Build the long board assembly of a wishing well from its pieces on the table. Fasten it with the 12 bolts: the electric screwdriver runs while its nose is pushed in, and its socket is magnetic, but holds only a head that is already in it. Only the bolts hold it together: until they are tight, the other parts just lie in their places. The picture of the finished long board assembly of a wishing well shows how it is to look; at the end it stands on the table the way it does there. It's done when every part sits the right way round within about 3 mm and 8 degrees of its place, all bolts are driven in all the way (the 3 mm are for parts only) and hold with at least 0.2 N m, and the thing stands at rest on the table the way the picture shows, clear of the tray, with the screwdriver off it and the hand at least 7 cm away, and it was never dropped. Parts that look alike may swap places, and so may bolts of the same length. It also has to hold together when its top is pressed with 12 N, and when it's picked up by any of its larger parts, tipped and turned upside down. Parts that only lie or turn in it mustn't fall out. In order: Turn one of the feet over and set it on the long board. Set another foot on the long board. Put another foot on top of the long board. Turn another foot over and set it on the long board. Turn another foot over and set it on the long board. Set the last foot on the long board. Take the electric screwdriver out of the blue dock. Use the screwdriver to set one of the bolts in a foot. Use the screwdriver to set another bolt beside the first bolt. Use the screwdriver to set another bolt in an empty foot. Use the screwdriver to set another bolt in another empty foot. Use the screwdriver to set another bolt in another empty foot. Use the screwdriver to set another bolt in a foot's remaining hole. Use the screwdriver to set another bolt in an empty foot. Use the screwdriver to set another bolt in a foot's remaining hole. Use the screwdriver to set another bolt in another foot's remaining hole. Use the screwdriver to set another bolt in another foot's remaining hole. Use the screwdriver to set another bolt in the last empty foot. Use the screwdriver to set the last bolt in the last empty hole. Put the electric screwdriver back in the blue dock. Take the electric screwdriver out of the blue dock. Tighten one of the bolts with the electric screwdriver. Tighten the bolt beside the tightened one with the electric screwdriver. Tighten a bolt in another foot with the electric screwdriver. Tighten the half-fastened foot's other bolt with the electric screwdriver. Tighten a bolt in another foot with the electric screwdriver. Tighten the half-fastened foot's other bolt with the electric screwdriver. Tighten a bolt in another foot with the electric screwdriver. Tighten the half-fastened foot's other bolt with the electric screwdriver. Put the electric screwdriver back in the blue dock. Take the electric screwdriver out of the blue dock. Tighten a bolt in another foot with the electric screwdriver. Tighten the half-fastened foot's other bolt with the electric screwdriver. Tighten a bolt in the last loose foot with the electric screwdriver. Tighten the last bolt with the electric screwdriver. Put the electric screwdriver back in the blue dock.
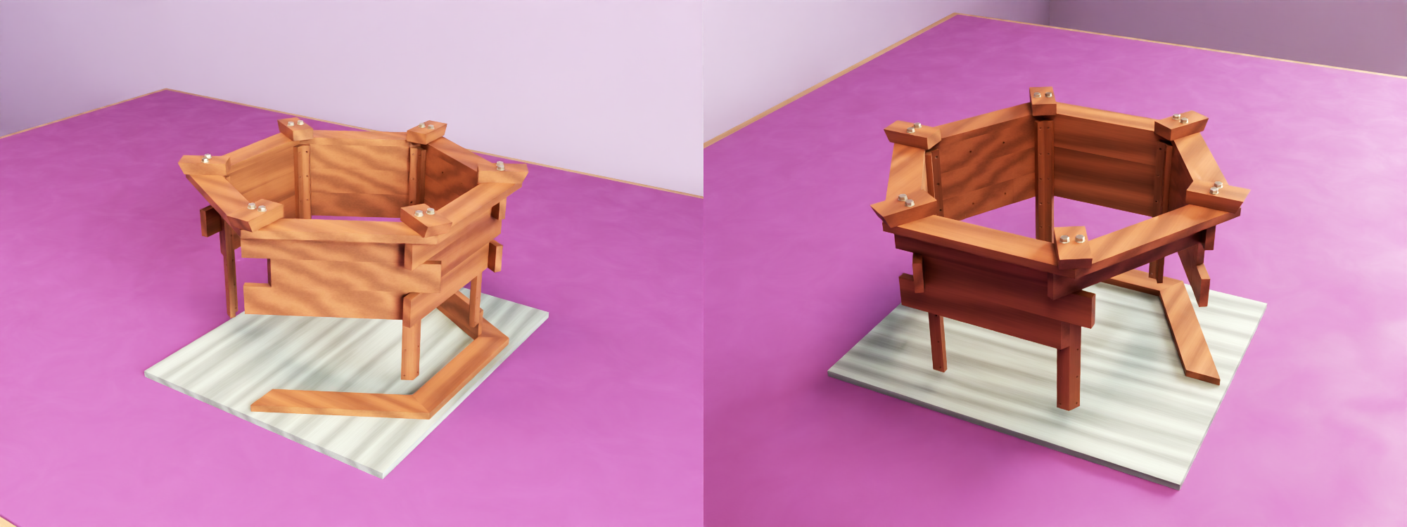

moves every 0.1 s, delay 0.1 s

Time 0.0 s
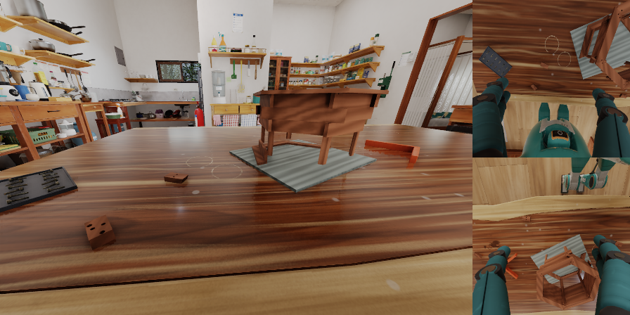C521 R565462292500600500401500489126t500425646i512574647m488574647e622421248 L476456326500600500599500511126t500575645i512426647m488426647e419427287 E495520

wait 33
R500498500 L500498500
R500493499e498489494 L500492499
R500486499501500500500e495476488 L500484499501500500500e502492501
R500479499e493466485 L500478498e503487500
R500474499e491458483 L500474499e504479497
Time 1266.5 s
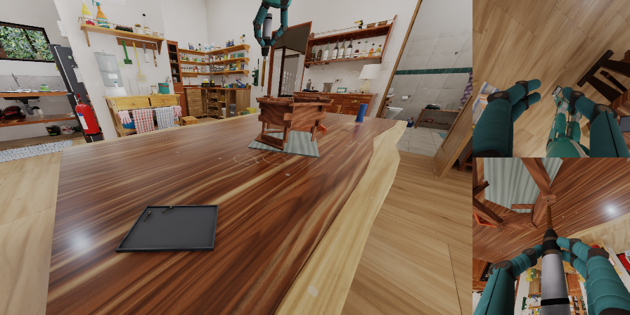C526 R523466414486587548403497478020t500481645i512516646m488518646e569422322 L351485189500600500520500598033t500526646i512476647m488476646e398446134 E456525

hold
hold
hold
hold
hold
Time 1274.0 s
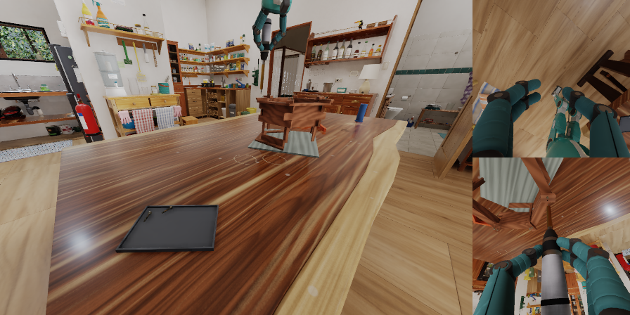C526 R523468415485586549403496476020t500481645i512516646m488518646e570423322 L351485189500600500520500598033t500526646i512476647m488476646e398446134 E456525

R501501497
R502502496
R502503496
R501503498
R500503499
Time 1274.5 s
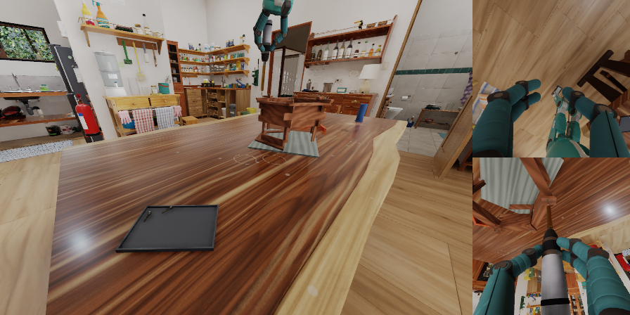C526 R524470414485586549403496476020t500481645i512516646m488518646e572423322 L351485189500600500520500598033t500526646i512476647m488476646e398446134 E456525

R500503500
R500502500
R500502500
R500503500
R500504500
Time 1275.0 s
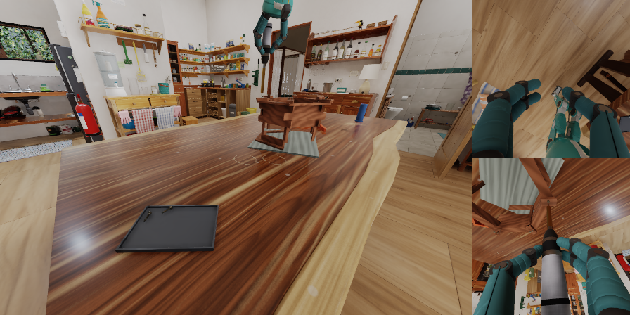C526 R524472414485586549403496476020t500481645i512516646m488518646e572424322 L351485189500600500520500598033t500526646i512476647m488476646e398446134 E456525

R500505500
R500505500
R500504499
R499504499
R500505500
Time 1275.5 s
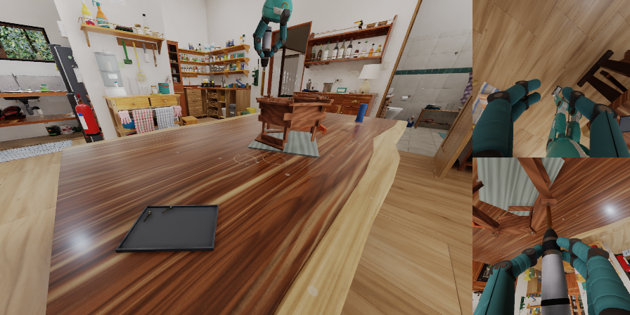C526 R523474414485586549403496476020t500481645i512516646m488518646e573424322 L351485189500600500520500598033t500526646i512476647m488476646e398446134 E456525

R501506500499500499500
hold
hold
R502505501
hold
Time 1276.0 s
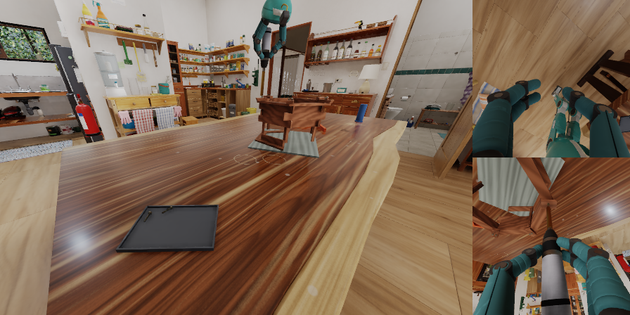C526 R523475414485586549403497476019t500481645i512516646m488518646e572424322 L351485189500600500520500598033t500526646i512476647m488476646e398446134 E456525

R501505500
R501505500
hold
R501505500
R501505500
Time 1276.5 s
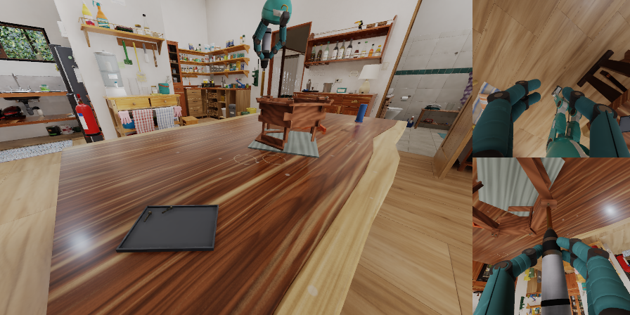C526 R523475414485586549403496476019t500481645i512516646m488518646e572424322 L351485189500600500520500598033t500526646i512476647m488476646e398446134 E456525

hold
hold
hold
hold
hold
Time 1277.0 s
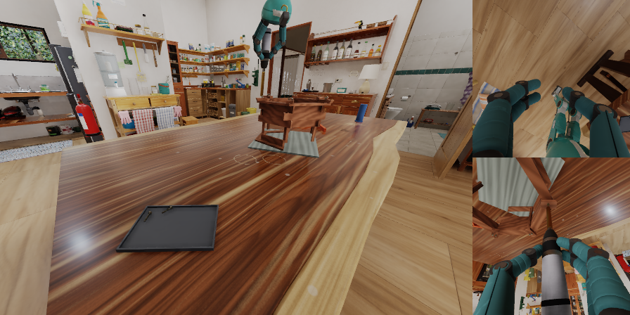C526 R523475414485586549403497476019t500481645i512516646m488518646e572424322 L351485189500600500520500598033t500526646i512476647m488476646e398446134 E456525

hold
R501503500
R501500501
R501497501
R501494500
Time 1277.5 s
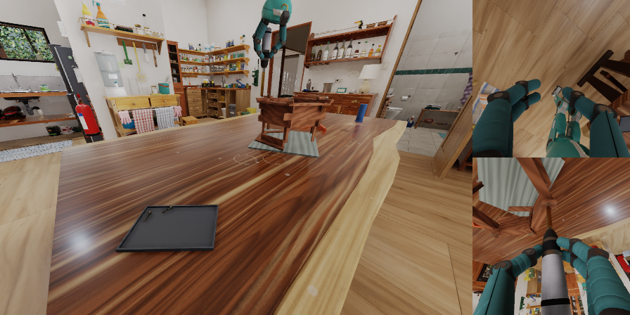C526 R523475414485586549403497476020t500481645i512516646m488518646e572424322 L351485189500600500520500598033t500526646i512476647m488476646e398446134 E456525

R500490501
R499486503
R499488504
R498491504
R499495503
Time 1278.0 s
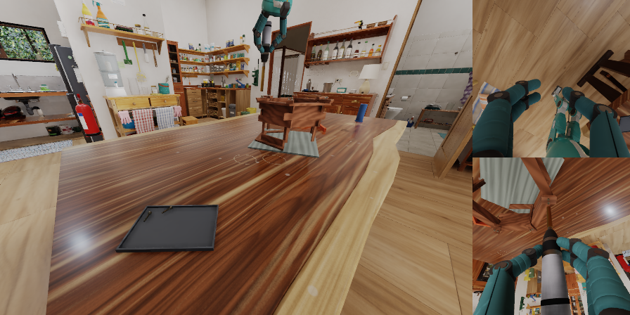C526 R523470415485586548403497476020t500481645i512516646m488518646e570423322 L351485189500600500520500598033t500526646i512476647m488476646e398446134 E456525

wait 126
Rm500476489
hold
hold
hold
hold
hold
hold
hold
hold
hold
hold
hold
hold
hold
hold
hold
hold
hold
hold
hold
hold
hold
hold
hold
hold
hold
hold
hold
hold
hold
hold
hold
hold
hold
hold
hold
hold
hold
hold
hold
hold
hold
hold
hold
hold
hold
hold
hold
hold
hold
hold
hold
hold
hold
hold
hold
hold
hold
hold
hold
hold
hold
hold
hold
hold
hold
hold
hold
hold
hold
hold
hold
hold
hold
hold
hold
hold
hold
hold
hold
hold
hold
hold
hold
hold
hold
hold
hold
hold
hold
hold
hold
hold
hold
hold
hold
hold
hold
hold
hold
hold
hold
hold
hold
hold
hold
hold
hold
B500500502
